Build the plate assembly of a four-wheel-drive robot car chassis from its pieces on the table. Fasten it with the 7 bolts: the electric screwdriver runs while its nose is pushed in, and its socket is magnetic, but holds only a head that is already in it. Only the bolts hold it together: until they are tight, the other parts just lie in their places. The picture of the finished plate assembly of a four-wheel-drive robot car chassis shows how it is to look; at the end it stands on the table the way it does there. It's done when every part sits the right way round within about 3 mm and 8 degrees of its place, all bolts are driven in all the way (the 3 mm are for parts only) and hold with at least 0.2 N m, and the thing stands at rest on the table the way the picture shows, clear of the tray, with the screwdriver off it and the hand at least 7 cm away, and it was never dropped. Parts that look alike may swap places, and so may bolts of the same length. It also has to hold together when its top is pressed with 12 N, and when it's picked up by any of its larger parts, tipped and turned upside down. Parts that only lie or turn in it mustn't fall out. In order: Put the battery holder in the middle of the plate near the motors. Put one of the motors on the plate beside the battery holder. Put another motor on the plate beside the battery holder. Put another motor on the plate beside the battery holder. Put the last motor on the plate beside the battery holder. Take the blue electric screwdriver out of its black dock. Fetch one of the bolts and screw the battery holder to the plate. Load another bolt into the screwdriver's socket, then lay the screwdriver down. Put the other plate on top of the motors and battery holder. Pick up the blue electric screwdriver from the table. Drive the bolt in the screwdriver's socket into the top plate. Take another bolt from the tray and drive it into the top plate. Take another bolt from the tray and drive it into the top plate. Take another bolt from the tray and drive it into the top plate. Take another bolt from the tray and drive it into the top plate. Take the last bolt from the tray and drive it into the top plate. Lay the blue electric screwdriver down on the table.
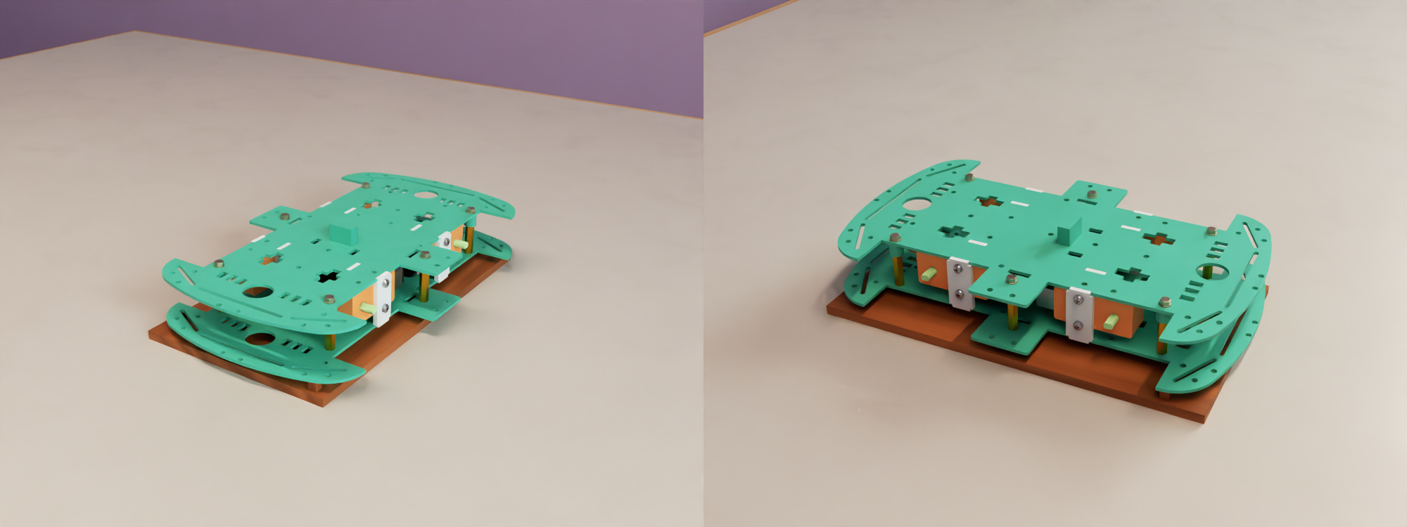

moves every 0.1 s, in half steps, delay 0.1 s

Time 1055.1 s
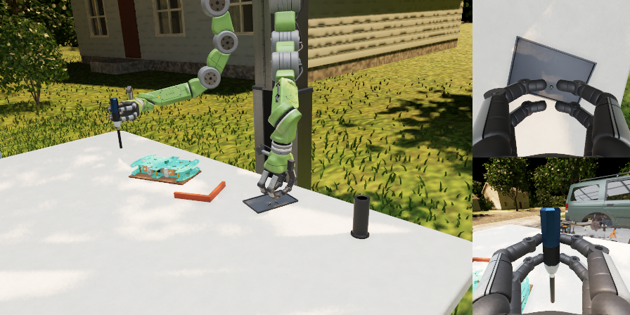C519 R376579629476501403403500524021t519482645i518518644m482518645r482482644e464560707 L523630531493599511573497569013t518514631i518485631m482486631r482514631e539539594

L490532512
L497522506
L501516504
L504512504
L504510504r500501501
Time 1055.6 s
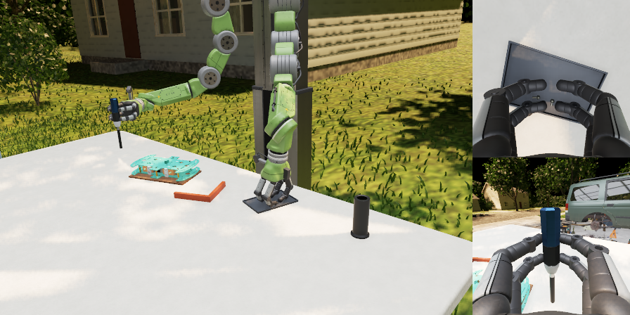C519 R376579629476501403403500524021t519482645i518518644m482518645r482482644e464560707 L521636532493599511573498568013t518514631i518485631m482486630r482514630e538541593

hold
L503510506501502501500m500499502r500502502
R501498499 Lt500499500i500502499m500500501r500501501
Lt500497499i500505498m500503500r500497500
Lt500495497i500508496m500506498r500494498
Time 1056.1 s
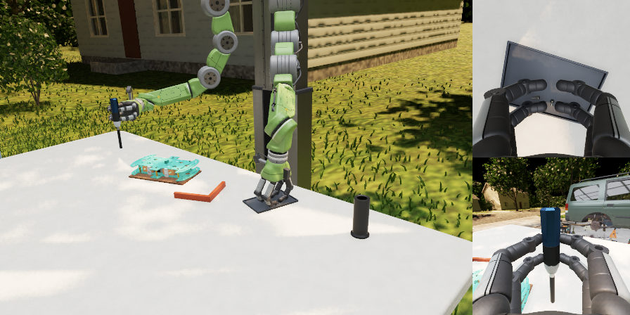C519 R376579629476501403403500524021t519482645i518518644m482518645r482482644e464560707 L521636532493599510574498568011t518514630i518486630m482487629r482513629e538541594

Lt500495497i500507496m500507497r500493497
Lt500497499i500504498m500504499r500496499
Lt500497499i500503499m500503500r500497500
Lt500500501i500500501m500500502r500500502
Lt500499500i500502500m500502501r500498501
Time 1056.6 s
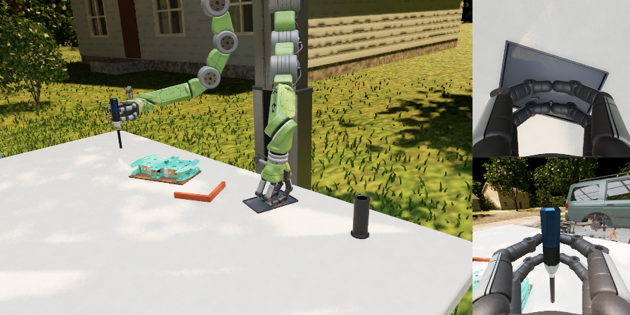C519 R376579629476501403403500524021t519482645i518518644m482518645r482482644e464560707 L521637532493599510574498568000t518508628i518494627m482493626r482508626e538541594

L501504504t500500501i500500501m500500502r500500502
Lt500499499i500502499m500502500r500498500
Rt499524488
Lt500496499i500504499m500504500r500495500
Li500504499
Lm500504499r500495499
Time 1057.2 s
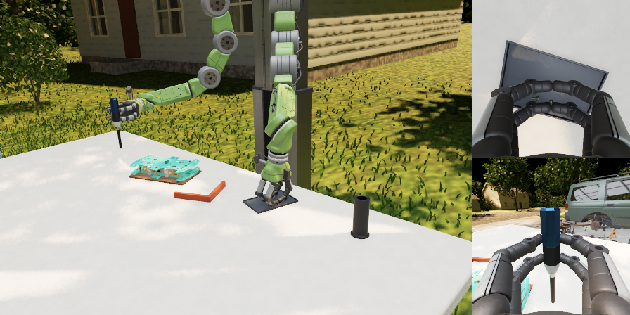C519 R376579629476501403403500524021t518482645i518518644m482519645r482482644e464560707 L521637532493599510574498568000t518507628i518495628m482493627r482507627e538541593

hold
hold
Ri500465480
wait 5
L501502504t500498499i500503499m500504499r500496499
L501496501t500499499m500503499r500497499
L501490501i500502499m500503499r500497499
L500488500r500497499
L501486501m500502499
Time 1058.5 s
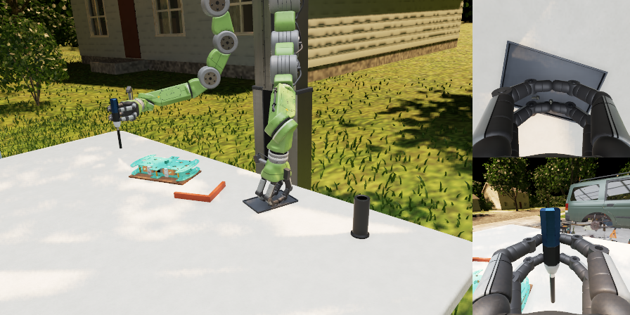C519 R376579629476501403403500524021t518482645i518518644m482519645r482482644e464560707 L521636532493599511574498568000t518507629i518494628m482493628r482507628e538541594

L503484503r500498499
L503480503
L501476501i500501499m500502499
L501476504
Rt501524488 L500478503
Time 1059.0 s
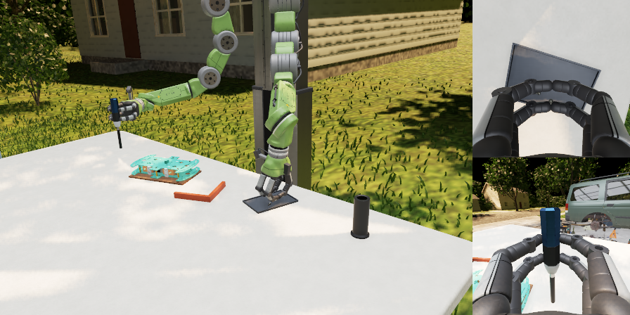C519 R376579629476501403403500524021t518482645i518518644m482519645r482482644e464560707 L521632532493599511574498568000t518507629i518494628m482493628r482507628e538540595

L500484503
hold
L501496501
L501498501
hold
hold
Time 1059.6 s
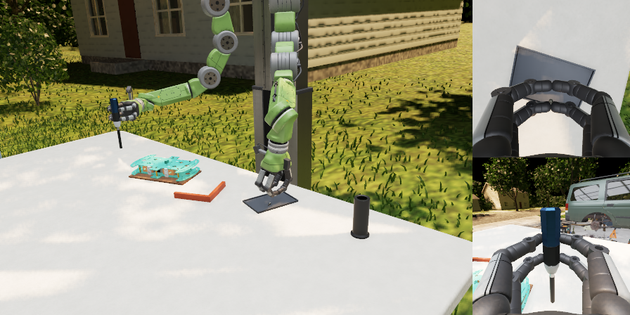C519 R376579629476501403403500524021t519482645i518519644m482518645r482482644e464560707 L521629532493599511574498568000t518507629i518494628m482493628r482507628e538539596

hold
hold
hold
hold
hold
hold
hold
hold
hold
Rt499524488
hold
hold
Rt500524488i500465481m500464480
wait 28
L501492501
L501482501
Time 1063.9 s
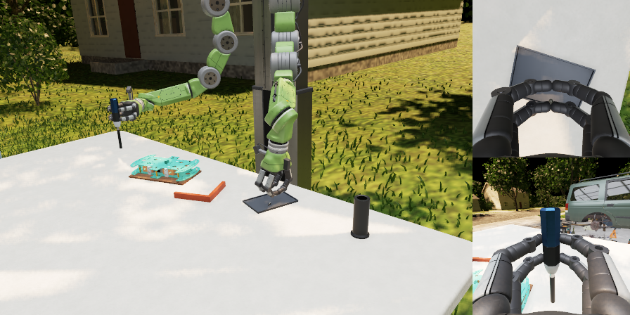C519 R376579629476501403403500524021t518482645i518518644m482519645r482482644e464560707 L521629532493599511574498568000t518507629i518494628m482493628r482507628e538539596

L495470507500506500500
L485462516497518500500
Ri499465481 L469458528496534501500
Ri499465481m499464480r499536480 L456460540493550501500
Ri499465481m499464480r499536480 L447464546493560501500
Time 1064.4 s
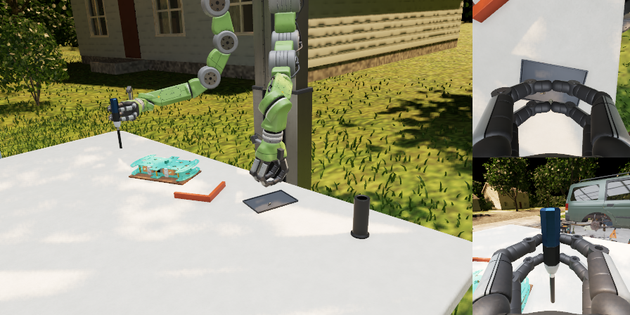C519 R376579629476501403403500524021t518482645i518518644m482519645r482482644e464560707 L517620536494599509584500555000t518507629i518494628m482493628r482507628e537538600

Ri499465481m499464480r499536480 L441466548493566501500
Ri499465481m499464480r499536480 L440468549493566501500
Ri499465481m499464480r499536480 L440472549493566501500
Ri499465481m499464480r499536480 L442478550494566503500
Ri499465481m499464480r499536480 L440484549496568501500
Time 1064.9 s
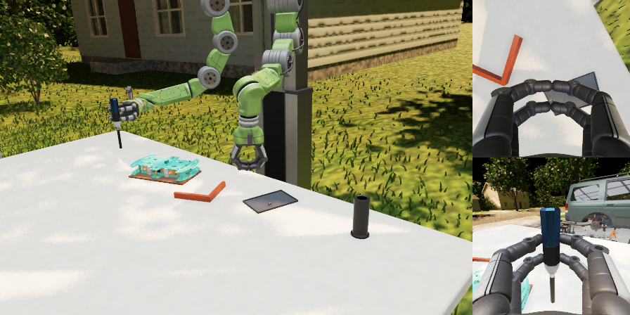C519 R376579629476501403403500524021t518482645i518518644m482519645r482482644e464560707 L502613547498600504600502500000t518507629i518494628m482493628r482507628e534538612

Ri499465481m499464480r499536480 L440488549497568500500
Ri499465481m499464480r499536480 L440486549496566498500
Ri499465481m499464480r499536480 L441486548496566498500
Ri499465481m499464480r499536480 L441488548497566500500
Ri499465481m499464480r499536480 L442494550497566500500
